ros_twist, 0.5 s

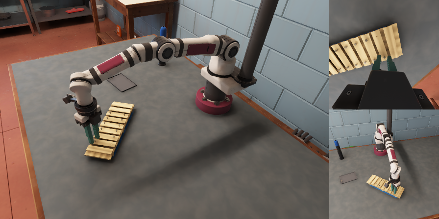R 573 -16 51, 0 0 -100, 90 43 0, 18. Camera 667 580 685, -42 -63 -66, -85 53 4

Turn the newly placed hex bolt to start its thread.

twist: {linear: {x: 0.000, y: 0.002, z: -0.004}, angular: {x: 0.00, y: 0.00, z: 0.00}}
gripper: {position: 0.000}
